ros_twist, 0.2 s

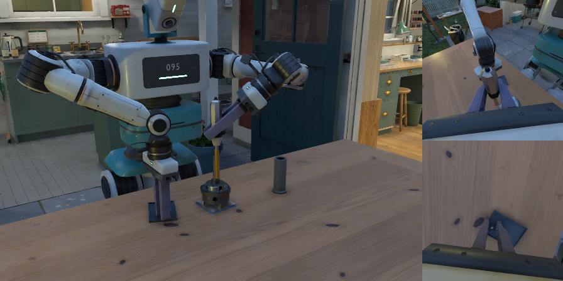R 392 -175 19, 1 0 -100, -100 2 -1, 22. L 445 -51 243, -39 -66 -64, -86 50 0, 30. Base. Camera 1305 -593 540, -81 51 -30, 54 84 -1

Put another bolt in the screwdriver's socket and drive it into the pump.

right_twist: {linear: {x: 0.001, y: -0.001, z: -0.010}, angular: {x: 0.00, y: 0.00, z: 0.00}}
right_gripper: {position: 0.016}
left_twist: {linear: {x: 0.000, y: 0.000, z: 0.000}, angular: {x: 0.00, y: 0.00, z: 0.00}}
left_gripper: {position: 0.000}
cmd_vel: {linear: {x: 0.000, y: 0.000}, angular: {z: 0.00}}
